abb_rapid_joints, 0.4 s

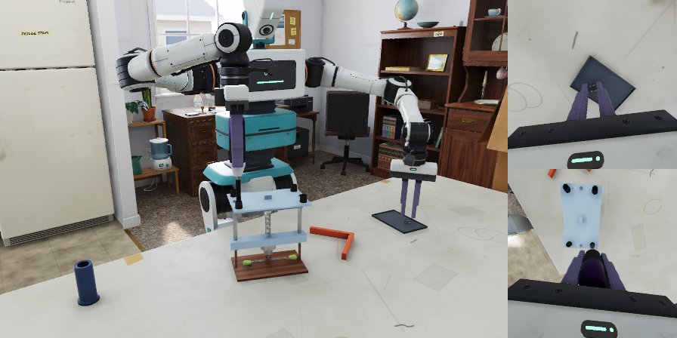R joints 99 47 -83 83 -86 104 -32, 517 -297 308, 0 -1 -100, 93 -37 0, 37. L joints 74 47 -95 83 -99 72 -13, 501 298 42, -1 0 -100, -77 -64 1, 20. Torso joints 393. Base. Camera 1287 -646 542, -85 43 -29, 46 89 -2
T_ROB_R: MoveAbsJ [98.7,47.1,-83.4,83.1,-85.9,103.8,-31.7], vmax, fine, tool0;
T_ROB_R: g_MoveTo 36.9;
T_ROB_L: MoveAbsJ [74.2,47.3,-95.0,83.0,-98.7,72.5,-12.9], vmax, fine, tool0;
T_ROB_L: g_MoveTo 19.8;
Set_torso [393.3];
Set_base [0.0,0.0,0.0];

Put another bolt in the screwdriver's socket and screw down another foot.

T_ROB_R: MoveAbsJ [98.0,47.4,-83.6,83.3,-86.0,103.1,-31.8], vmax, fine, tool0;
T_ROB_R: g_MoveTo 27.0;
T_ROB_L: MoveAbsJ [74.2,47.2,-95.0,82.8,-98.6,72.6,-13.0], vmax, fine, tool0;
Set_base [-0.1,0.0,0.0];
